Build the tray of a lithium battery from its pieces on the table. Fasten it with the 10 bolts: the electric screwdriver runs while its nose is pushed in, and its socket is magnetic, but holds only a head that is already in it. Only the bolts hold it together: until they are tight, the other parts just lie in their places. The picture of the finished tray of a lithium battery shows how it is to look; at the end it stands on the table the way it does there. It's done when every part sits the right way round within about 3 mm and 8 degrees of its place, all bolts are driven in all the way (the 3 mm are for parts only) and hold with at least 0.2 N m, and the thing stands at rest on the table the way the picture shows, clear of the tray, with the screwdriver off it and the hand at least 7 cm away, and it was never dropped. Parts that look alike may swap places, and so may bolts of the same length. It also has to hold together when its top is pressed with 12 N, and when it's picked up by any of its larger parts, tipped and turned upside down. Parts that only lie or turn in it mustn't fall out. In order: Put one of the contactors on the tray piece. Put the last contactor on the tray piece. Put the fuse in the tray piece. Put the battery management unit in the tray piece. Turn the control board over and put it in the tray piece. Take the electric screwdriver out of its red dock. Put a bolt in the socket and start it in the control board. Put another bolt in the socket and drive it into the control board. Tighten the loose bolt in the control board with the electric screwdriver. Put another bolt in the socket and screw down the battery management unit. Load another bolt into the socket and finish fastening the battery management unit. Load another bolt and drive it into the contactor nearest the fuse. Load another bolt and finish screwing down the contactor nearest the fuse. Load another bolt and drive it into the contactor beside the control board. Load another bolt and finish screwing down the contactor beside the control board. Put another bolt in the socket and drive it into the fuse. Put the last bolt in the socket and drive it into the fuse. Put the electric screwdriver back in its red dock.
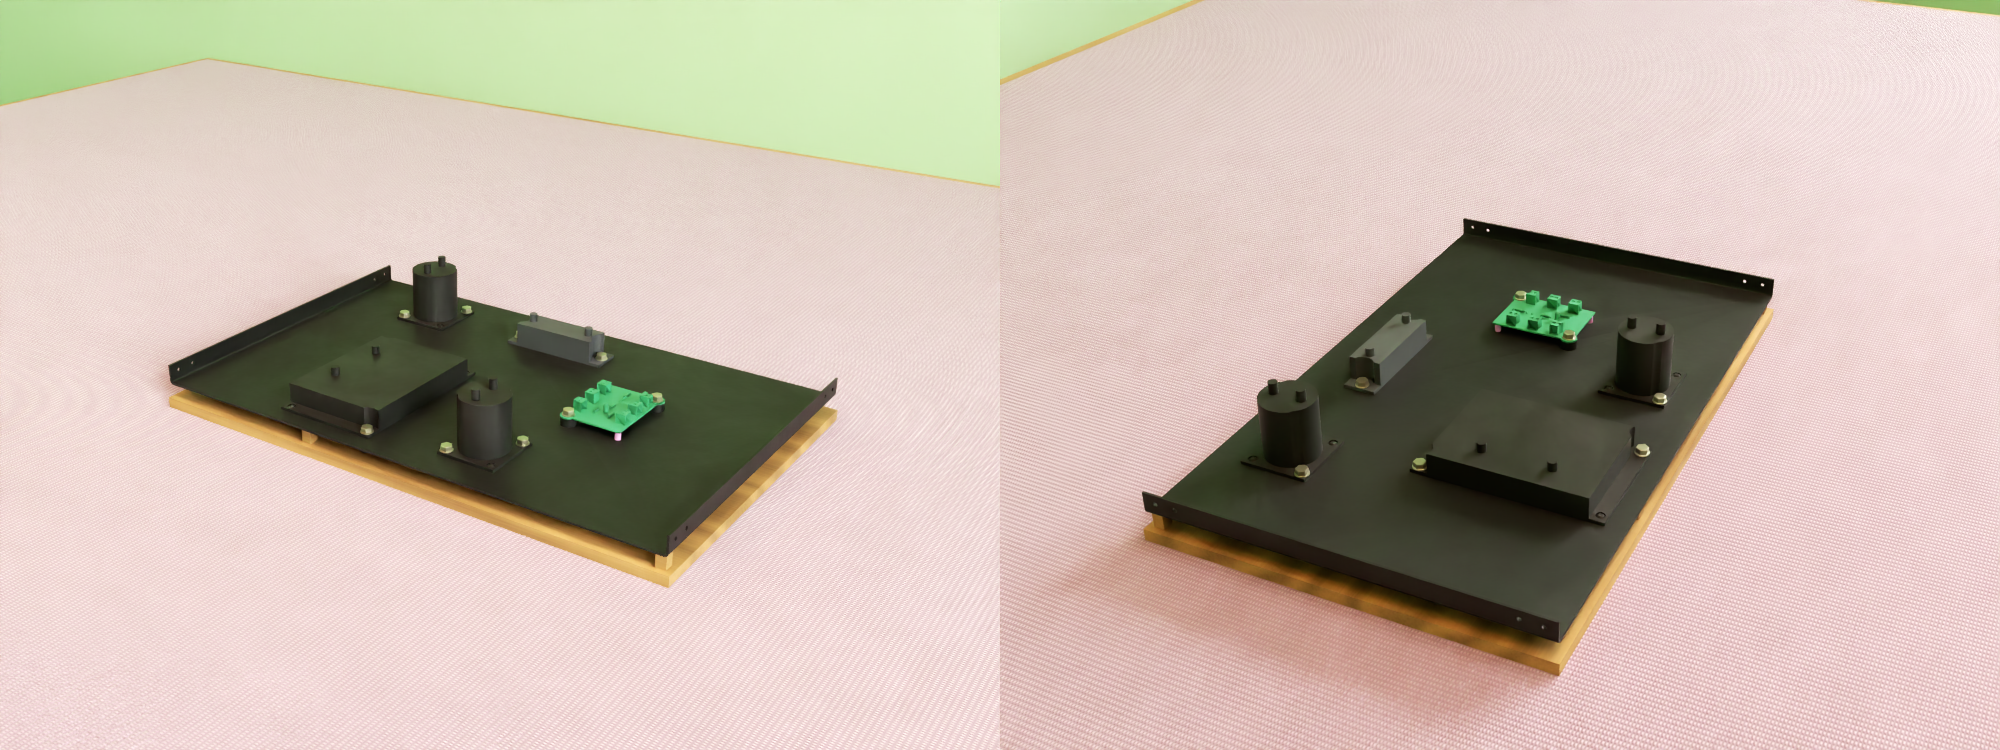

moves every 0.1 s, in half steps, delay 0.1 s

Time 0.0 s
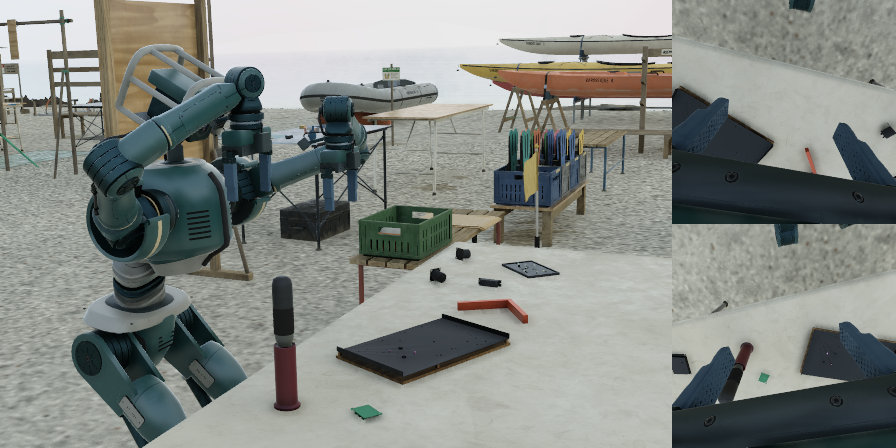C512 R455572662500600499546501589110e400552625 L500591731499600498544502590110e507566800

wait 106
B501499500
B507495500
B515488500
B523481500
B530475500
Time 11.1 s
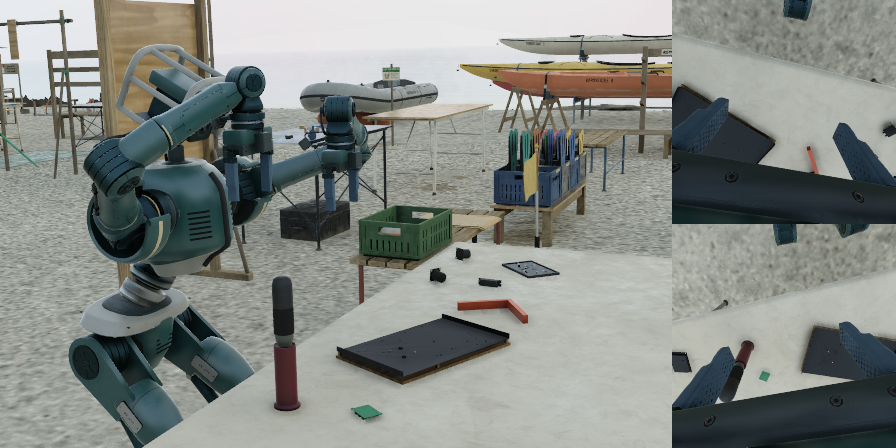C512 R457572659500600498546501589110e401552622 L501591729499600498544502590110e509566797

B536471500
B541467500
B543465500
B544464500
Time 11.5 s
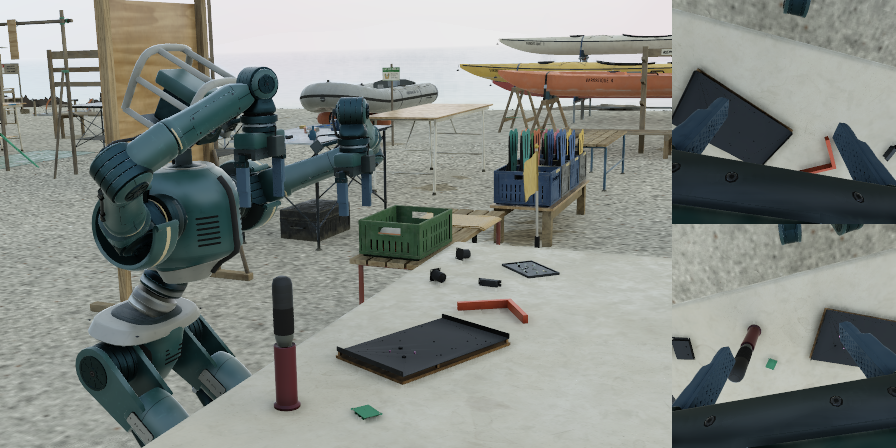C512 R465572642500600498546501589110e409552605 L509591712499600498544502590110e517566780

B544464500
B542466500
B538469500
B532474500
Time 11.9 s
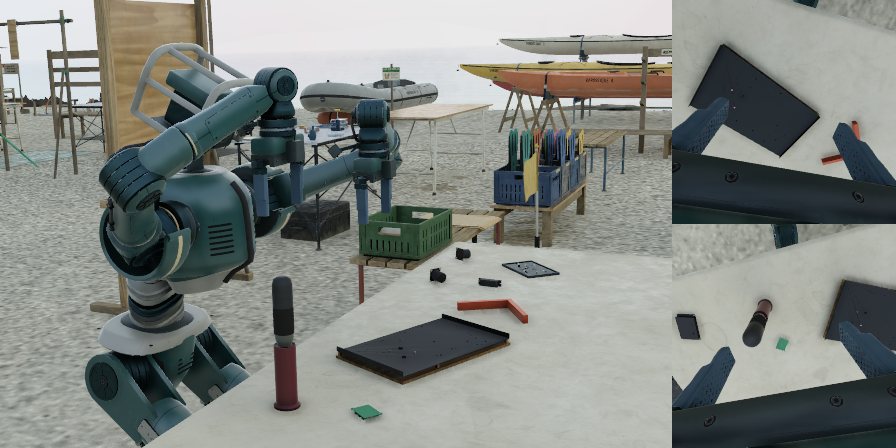C512 R475572620500600499546501589110e419552583 L519591690499600498544502590110e527566759

B526479500
B519485500
B511491500
hold
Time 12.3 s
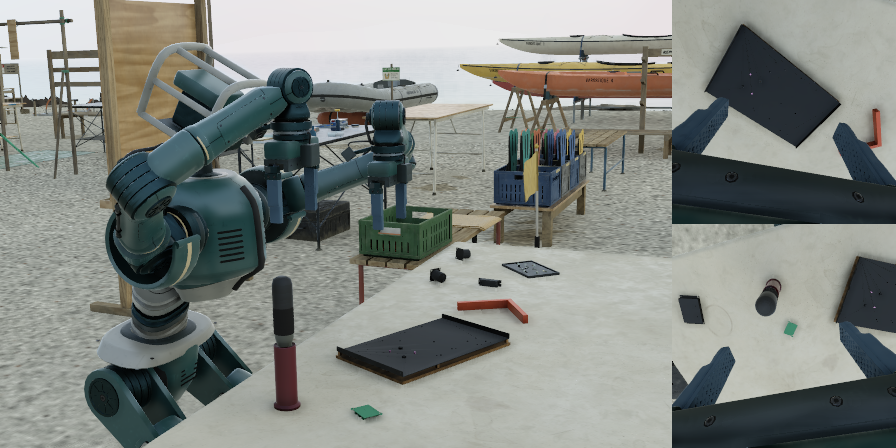C512 R481572607500600499546501589110e425552570 L525591676499600498544502590110e533566745

hold
hold
hold
hold
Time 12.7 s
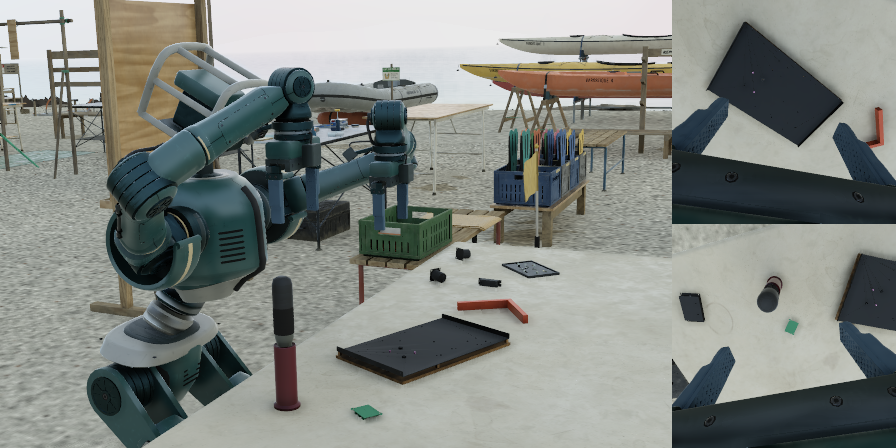C512 R481572606500600499546501589110e426552569 L526591675499600498544502590110e533566744

hold
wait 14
L500500500500500500460
L506502503500498500460
L511504505502494500460e497492508
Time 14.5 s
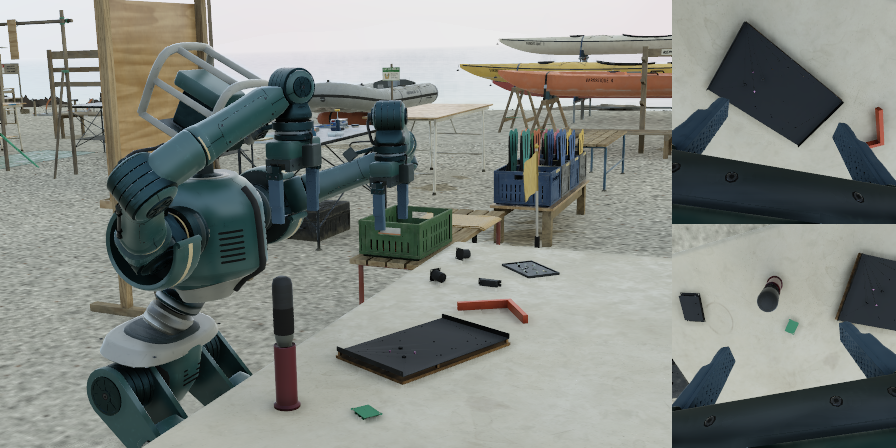C512 R481572606500600499546501589110e426552569 L526591675499600498544502590106e533566744

L525510513504486502460e494486515
L536514518506480503461e492484521
L552520526508474503500e489482523
L563522531510466503500e488478521
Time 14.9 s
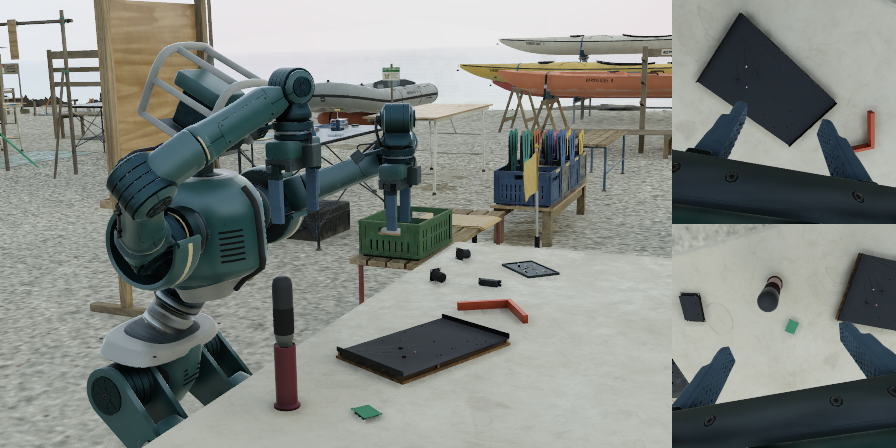C512 R481572606500600499546501589110e426552569 L532594678498600501534500594065e532563748

L572526540513460505500e486472521
L575530546516454504500e486470517
L572532556516452502500e486476517
L561534565518450500500e488484517
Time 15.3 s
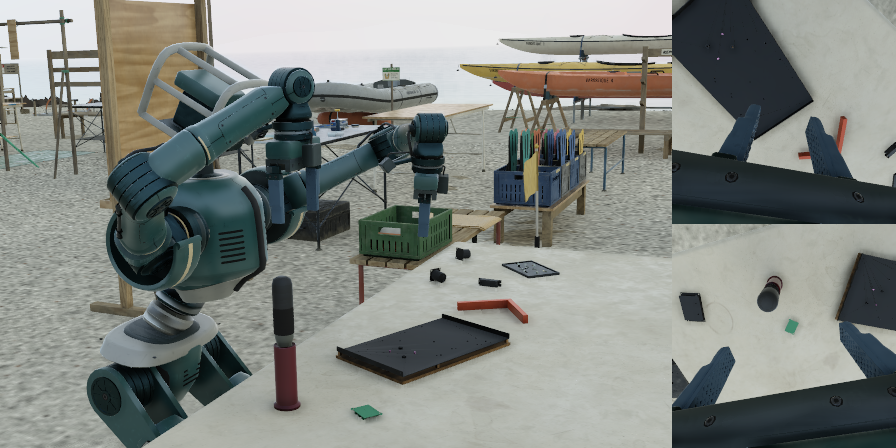C512 R481572606500600499546501589110e426551569 L545599686493599509509492599049e530559751

L548536576520448500500
L537536583522446498500
L526538591525444497500e496512538
L520536597525444495500
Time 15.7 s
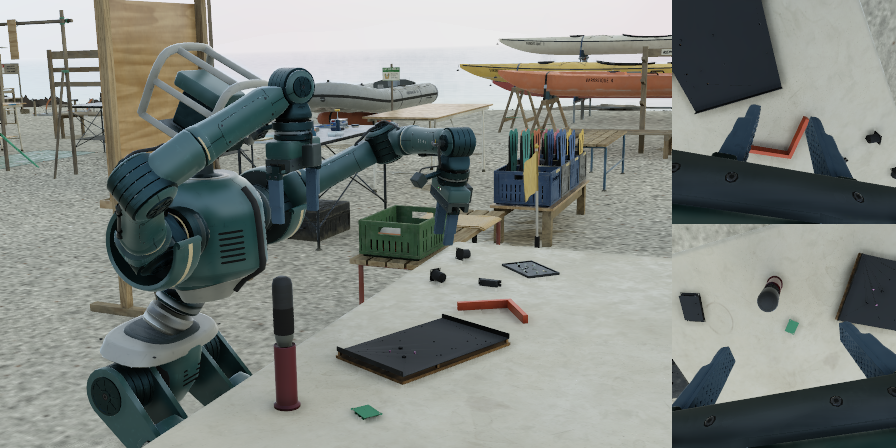C512 R481572606500600499546501589110e426552569 L556606701488597519472478593049e528558756

L515536598525444493500
L513540600527446493500
L513542598529446491500
L515540598529448491500e490514533
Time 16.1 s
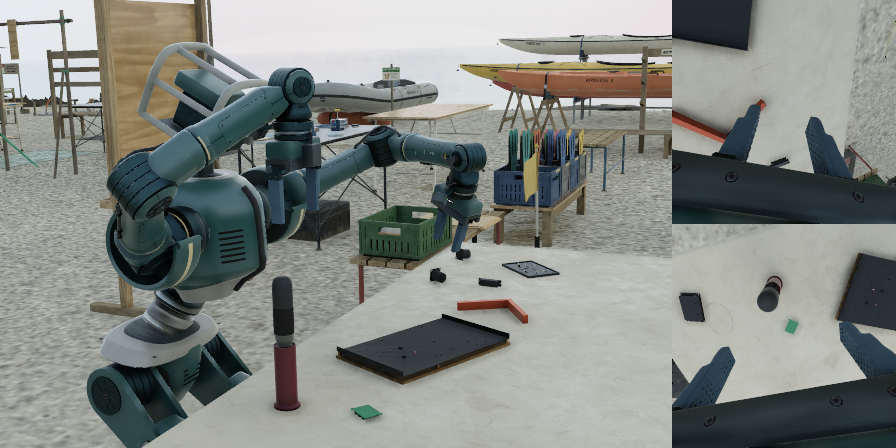C512 R481572606500600499546501589110e426552569 L559614721482594530437466569049e527562765

L517538600529448489500
L517536600532448485500
L515538600534450484500
L515538598534452484500
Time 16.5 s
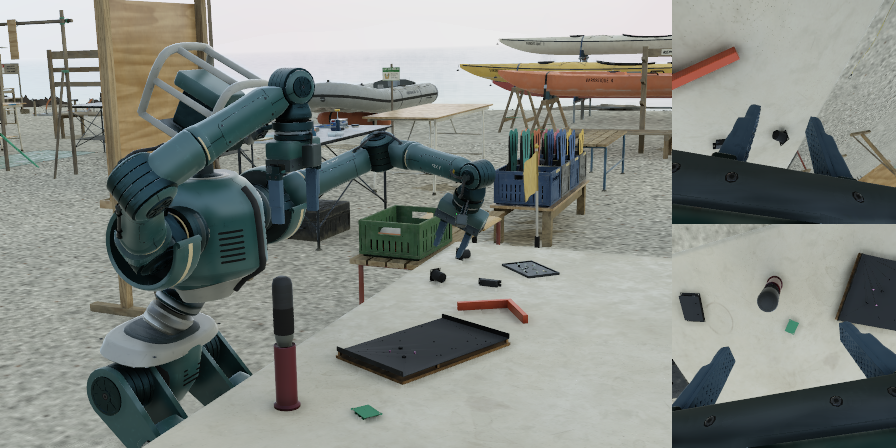C512 R481572606500600499546501589110e426552569 L563623745475587543412461526049e525567773

L513536598534454484500
L511536598534454482500
L510536598534456480500
L506534597534458480500
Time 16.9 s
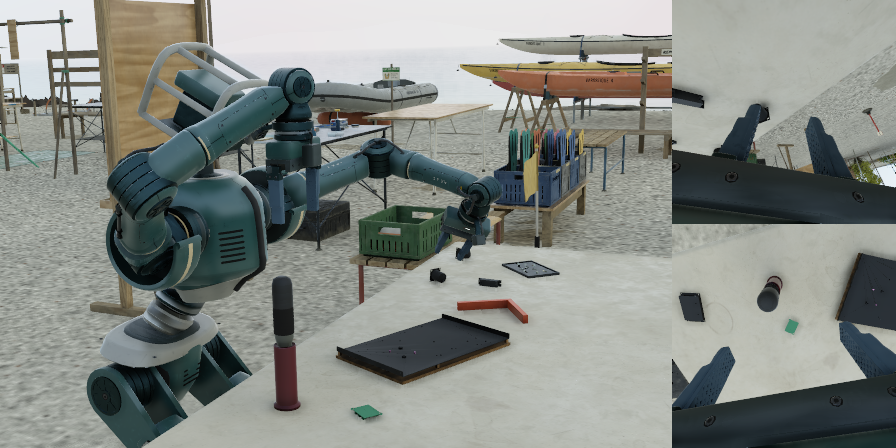C512 R481572606500600499546501589110e426552569 L566630763469579552405469491049e524570776

L502532591532462479500
L501530583530468481500e494528519
L500524570526474485500
L500518556522478486500
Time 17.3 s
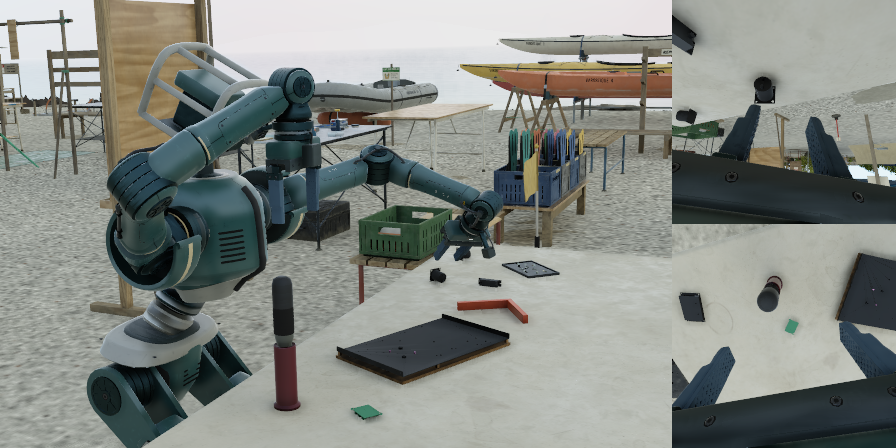C512 R481572606500600499546501589110e426551569 L566638785463570561410491457049e523577781

L500512538515486490500
L501510524509492493500
L501506512504496496500
hold
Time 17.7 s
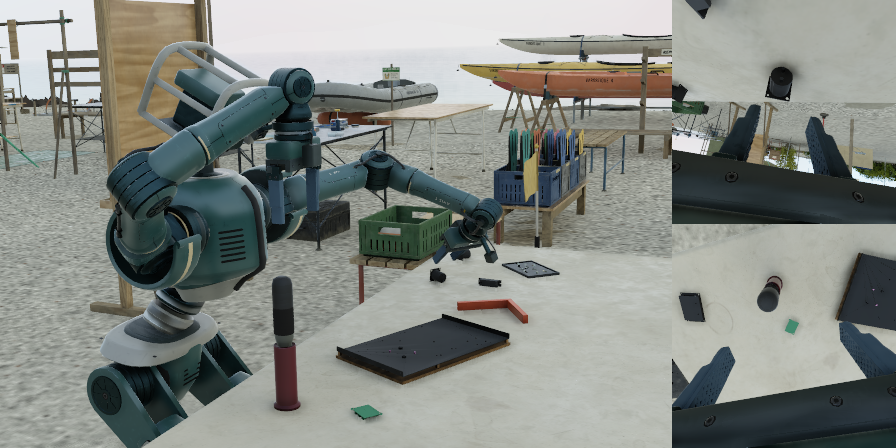C512 R481572606500600499546501589110e426551569 L566640792462566564415501448049e522578782

hold
hold
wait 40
L500502502
L500504504
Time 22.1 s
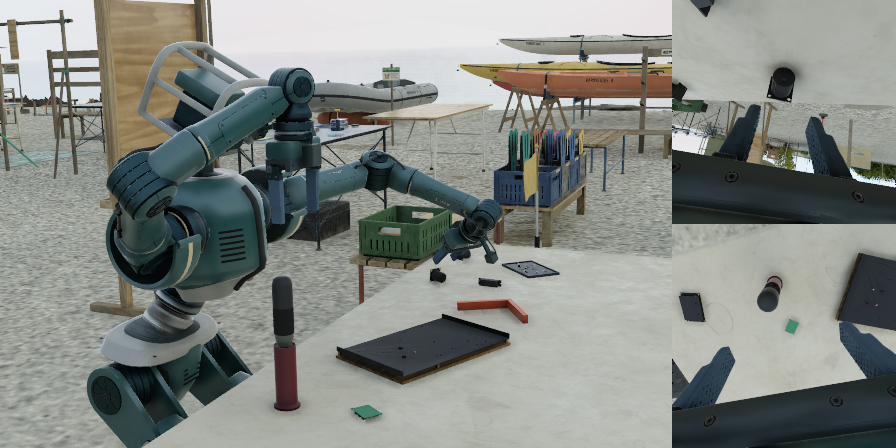C512 R481572606500600499546501589110e426551569 L566640792462566564415502447049e522578782

L499510506e498514504
L499518510
L496526514500498500500
L496528518
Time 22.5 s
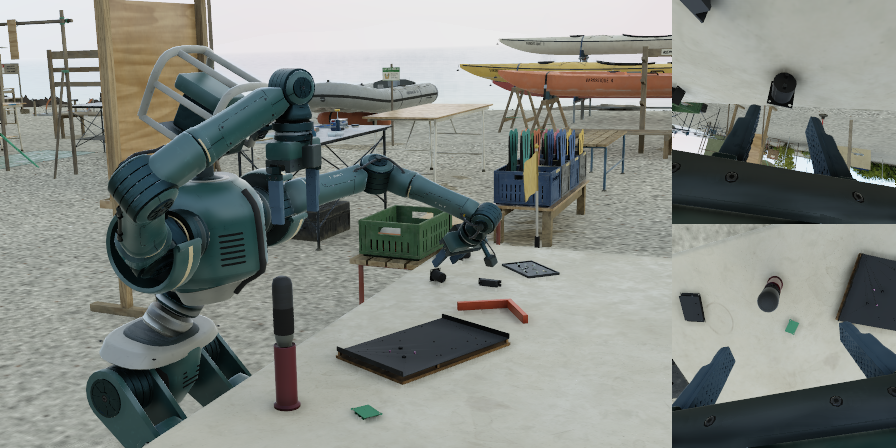C512 R481572606500600499546501589110e426552569 L566643794461566564415502447049e522580782

L494532517
L494530517
L492526515e497518510
L493522513
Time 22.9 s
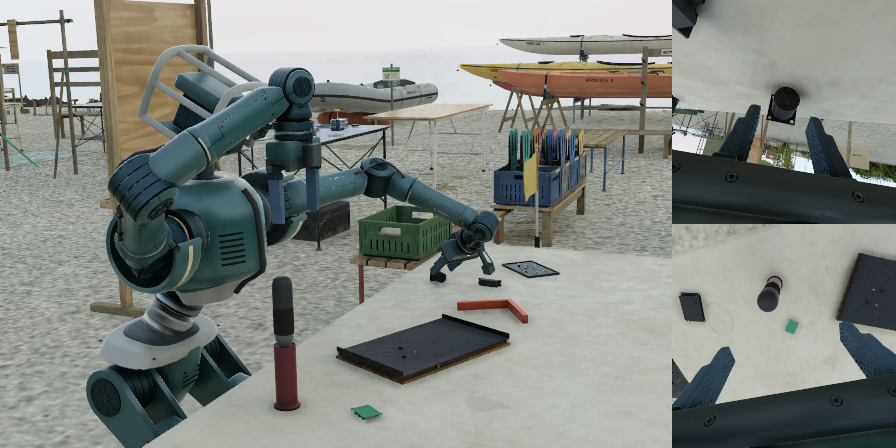C512 R481572606500600499546501589110e426552569 L565649797461566564415502447049e522583783

L493520509
L495516508
L495512506
L498508504
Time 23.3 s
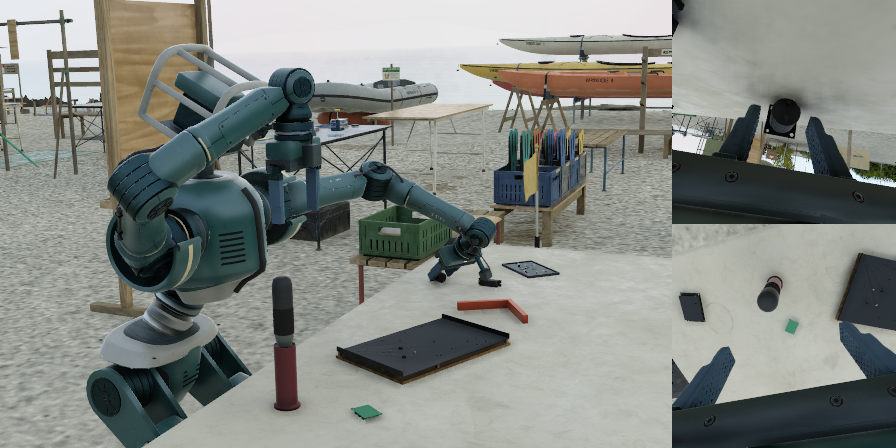C512 R481572606500600499546501589110e426552569 L564653799461566564415502447049e521585784

hold
L500502502
L500500500500498500460
L500500500500498500460
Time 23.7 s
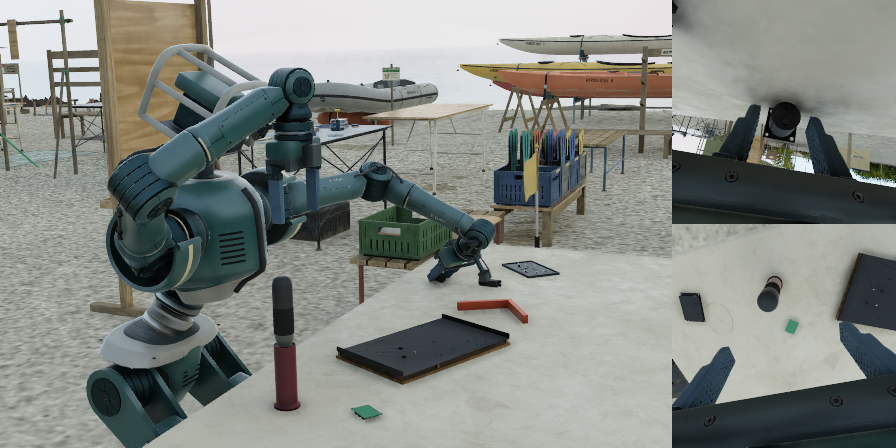C512 R481572606500600499546501589110e426552569 L563654800461566564415502447048e521586785

L500500500500500500460
L500500500500500500466
hold
hold
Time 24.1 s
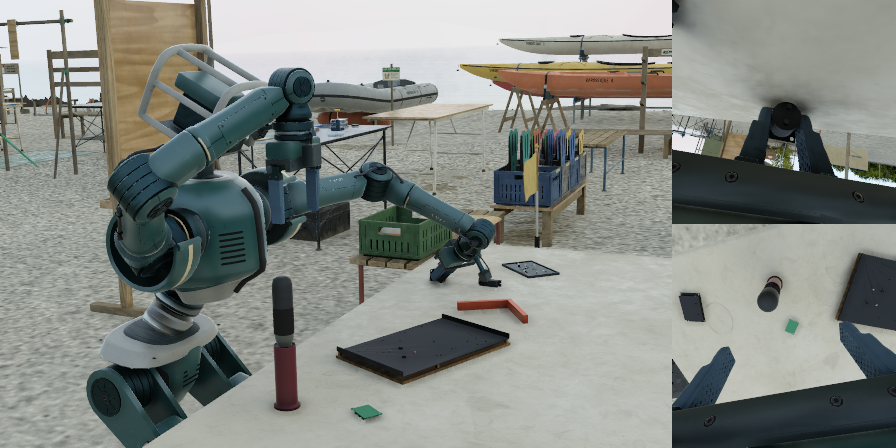C512 R481572606500600499546501589110e426552569 L563654800460566564416502446026e521586785

hold
L500496500
L500490500
L500474500
L500456498
